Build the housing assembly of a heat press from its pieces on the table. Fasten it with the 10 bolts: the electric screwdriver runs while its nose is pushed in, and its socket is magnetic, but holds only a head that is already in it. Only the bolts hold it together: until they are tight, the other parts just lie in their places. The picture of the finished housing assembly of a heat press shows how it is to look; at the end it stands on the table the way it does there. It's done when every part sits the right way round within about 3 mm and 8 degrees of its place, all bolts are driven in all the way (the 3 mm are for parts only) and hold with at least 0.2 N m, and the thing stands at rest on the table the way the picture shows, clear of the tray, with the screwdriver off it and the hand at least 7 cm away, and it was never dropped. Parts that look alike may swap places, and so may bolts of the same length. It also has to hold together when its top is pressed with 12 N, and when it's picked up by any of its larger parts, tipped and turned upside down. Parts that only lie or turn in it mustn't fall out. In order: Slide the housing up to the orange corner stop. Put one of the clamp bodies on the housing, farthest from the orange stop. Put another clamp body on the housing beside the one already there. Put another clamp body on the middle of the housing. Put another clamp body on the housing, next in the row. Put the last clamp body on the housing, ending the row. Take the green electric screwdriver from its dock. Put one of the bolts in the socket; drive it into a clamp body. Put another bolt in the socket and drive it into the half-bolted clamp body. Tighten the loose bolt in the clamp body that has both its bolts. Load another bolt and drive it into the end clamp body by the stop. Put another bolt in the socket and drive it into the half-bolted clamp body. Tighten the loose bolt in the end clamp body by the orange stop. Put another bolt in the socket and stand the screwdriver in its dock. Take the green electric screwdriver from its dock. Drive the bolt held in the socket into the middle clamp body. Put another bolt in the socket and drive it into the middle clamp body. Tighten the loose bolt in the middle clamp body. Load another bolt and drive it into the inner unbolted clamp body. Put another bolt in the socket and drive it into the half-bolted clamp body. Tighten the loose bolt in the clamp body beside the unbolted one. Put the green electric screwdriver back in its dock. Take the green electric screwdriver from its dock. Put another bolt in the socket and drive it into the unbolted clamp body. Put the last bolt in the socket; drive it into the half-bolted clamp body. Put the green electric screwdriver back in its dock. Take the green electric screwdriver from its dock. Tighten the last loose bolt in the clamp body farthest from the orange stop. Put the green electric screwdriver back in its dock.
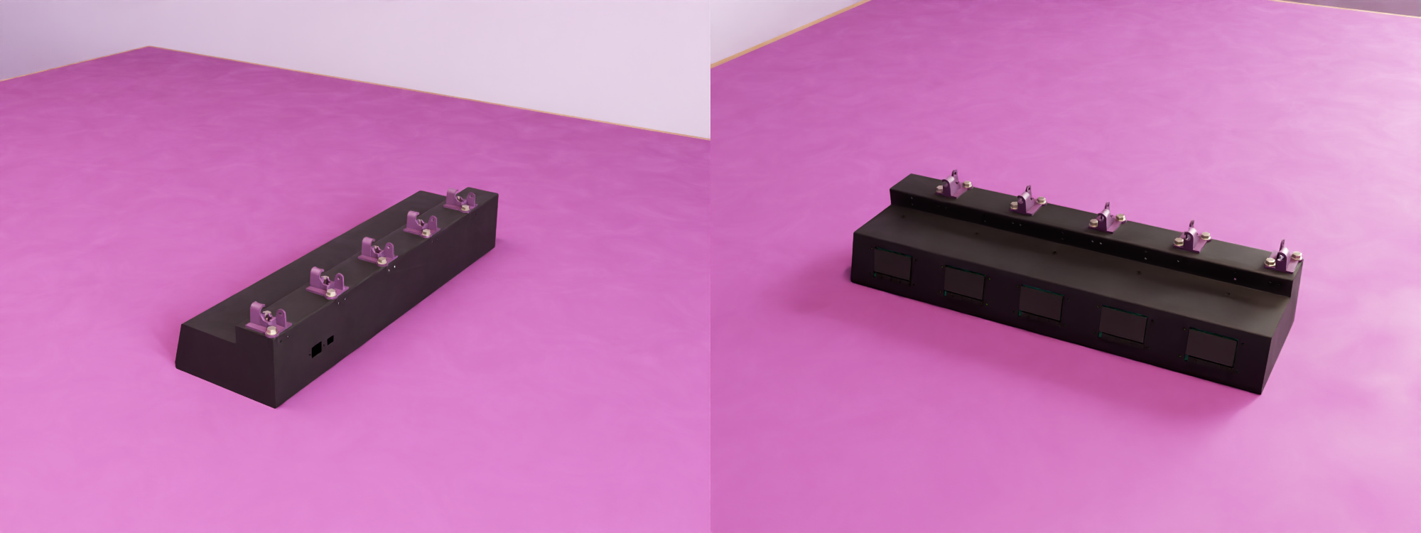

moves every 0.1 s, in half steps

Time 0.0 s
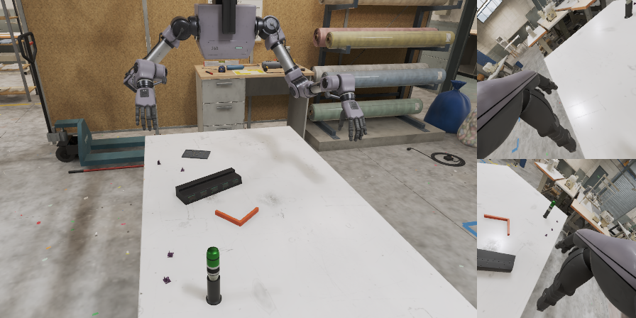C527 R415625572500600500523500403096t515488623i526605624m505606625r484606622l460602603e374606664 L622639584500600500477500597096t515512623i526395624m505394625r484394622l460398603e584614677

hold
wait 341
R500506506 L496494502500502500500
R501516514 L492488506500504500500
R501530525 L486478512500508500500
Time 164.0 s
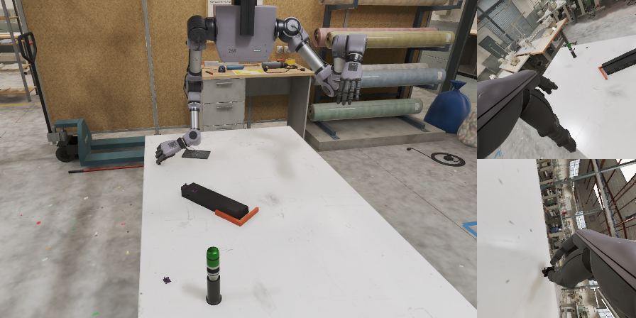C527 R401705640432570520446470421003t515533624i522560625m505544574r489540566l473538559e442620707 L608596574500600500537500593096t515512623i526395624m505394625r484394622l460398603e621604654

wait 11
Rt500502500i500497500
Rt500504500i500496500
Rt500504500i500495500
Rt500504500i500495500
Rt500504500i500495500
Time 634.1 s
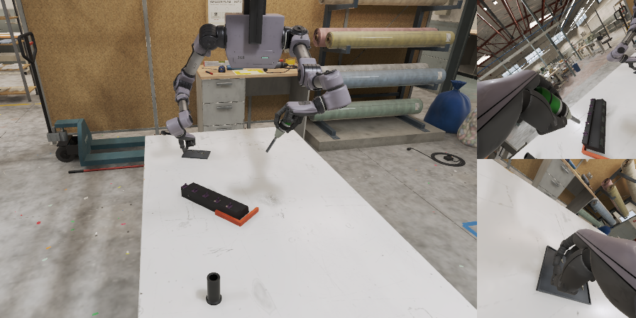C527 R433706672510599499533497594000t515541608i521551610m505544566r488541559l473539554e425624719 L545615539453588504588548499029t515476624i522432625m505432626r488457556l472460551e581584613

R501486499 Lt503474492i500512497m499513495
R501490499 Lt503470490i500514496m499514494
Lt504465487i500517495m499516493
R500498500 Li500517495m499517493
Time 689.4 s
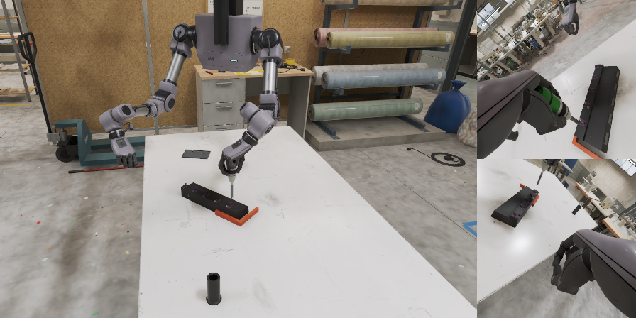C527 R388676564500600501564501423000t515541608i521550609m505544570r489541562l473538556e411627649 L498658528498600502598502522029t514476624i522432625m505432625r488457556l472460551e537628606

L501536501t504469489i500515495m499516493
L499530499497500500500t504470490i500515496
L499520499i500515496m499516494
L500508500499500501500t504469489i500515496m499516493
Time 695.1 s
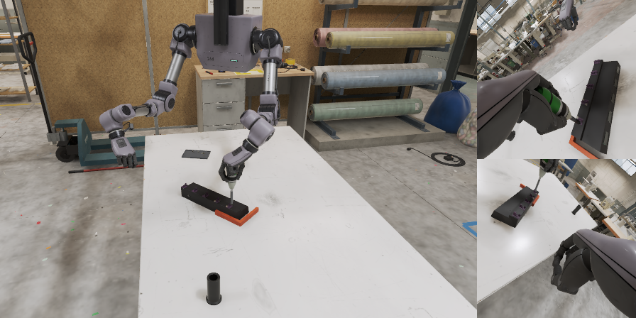C527 R388676564500600501564501423000t515541608i521550609m505544570r489541562l473538556e411627649 L498664528497600501598503522029t515476624i522432626m505432626r488457556l472460551e538629608

Lt503473491i500513496m499514494
Li500513496m499514494
Li500513496m499514494
Lt503468488i500516495m499517493
Lt504465486i500518494m499518492
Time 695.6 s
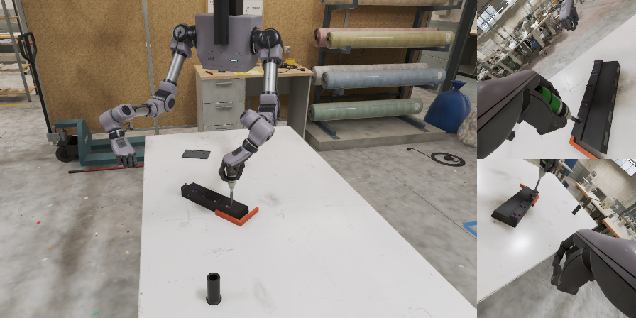C527 R388676564500600501564501423000t515541608i521550609m505544570r489541562l473538556e411627649 L498664528497600501598503522029t515476624i522432625m505432625r488457556l472460551e538629608

Lt504464486i500518495m499519492
Li500518495
Li500518495
Lt504466487i500517494m499518492
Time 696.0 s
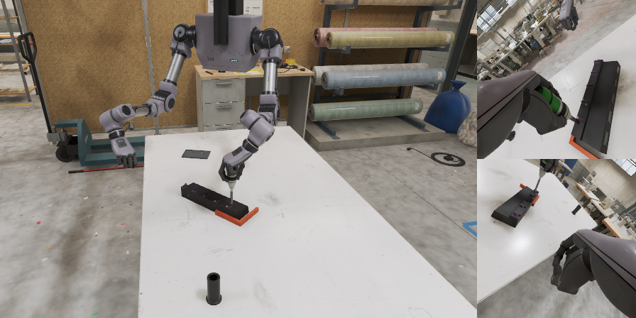C527 R388676564500600501564501423000t515541608i521550609m505544570r489541562l473538556e411627649 L498664528497600501598503522029t515476624i522432626m505432625r488457556l472460551e538629608

Lt504469489i500516495m499517493
Lt503470490i500515496m499516494
Lt503471490i500514496m499515494
Li500514496m499515494
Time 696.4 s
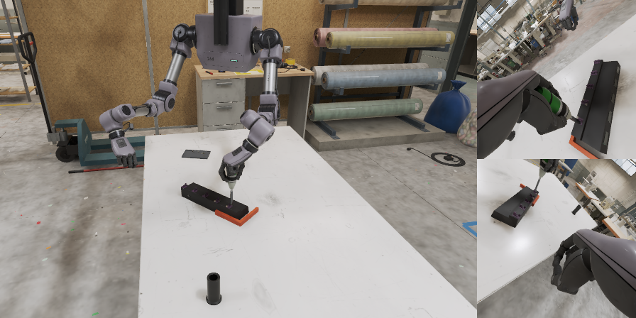C527 R388676564500600501564501423000t515541608i521550609m505544570r489541562l473538556e411627649 L498664528497600501598503522029t515476624i522432625m505432626r488457556l472460551e538629608

Li500514496m499515494
Li500514496m499515494
Li500514496m499515494
Li500514496m499515494
Li500514496m499515494
Li500514496m499515494
Li500514496m499515494
Li500514496m499515494
Li500514496m499515494
Li500514496m499515494
Li500514496m499515494
Li500514496m499515494
Li500514496m499515494
Li500514496m499515494
Li500514496m499515494
Li500514496m499515494
Li500514496m499515494
Li500514496m499515494
Li500514496m499515494
Li500514496m499515494
Li500514496m499515494
Li500514496m499515494
Li500514496m499515493
Li500514496m499515493
Li500514496m499516494
Lt503470490i500515496m499516494
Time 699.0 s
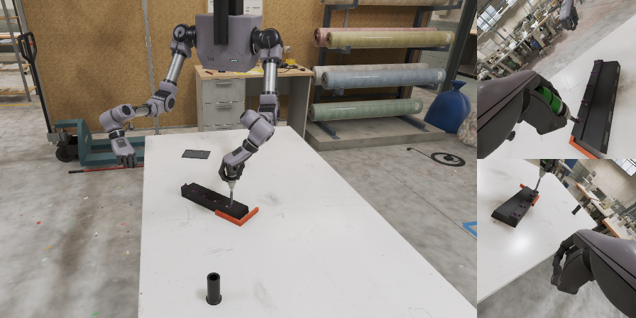C527 R388676564500600501564501423000t515541608i521550609m505544570r489541562l473538556e411627649 L498664528497600501598503522029t515476624i522432625m505432625r488457556l472460551e538629608

Lt503469489i500515495m499516493
Li500515495m499516493
Lt503470490i500515496m499516494
Lt504468489i500516496m499517493
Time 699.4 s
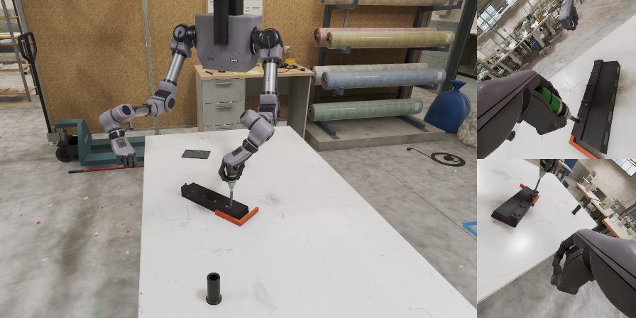C527 R388676564500600501564501423000t515541608i521550609m505544570r489541562l473538556e411627649 L498664528497600501598503522029t515476624i522432625m505432625r488457556l472460551e538629608

L501500499t504467488i500516496m499517493
L503502500t503468489i500516496m499517493
L503502500t503470489i500515495m499516493
Lt503471490i500515496m499516494
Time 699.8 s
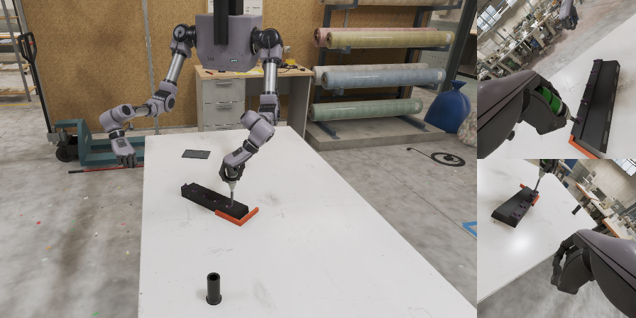C527 R388676564500600501564501423000t515541608i521550609m505544570r489541562l473538556e411627649 L499665528497600501598503522029t514476624i522432626m505432625r488457556l472460551e538629608

L500498500t504472491i500514496m499515494
L500498500i500514496m499515494
Li500514496m499515494
L500500500t503472491i500514496m499515494
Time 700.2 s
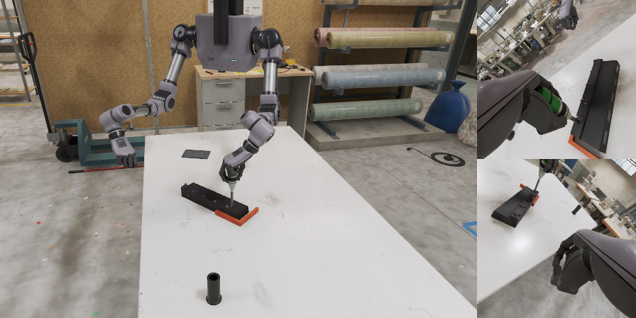C527 R388676564500600501564501423000t515541608i521550609m505544570r489541562l473538556e411627649 L499665529497600501598503522029t515476624i522432626m505432625r488457556l472460551e538629608

Li500514496m499515494
L501500499i500514496m499515494
L501500499t503471490i500514496m499515494
L501500499t503470490i500515496m499516494
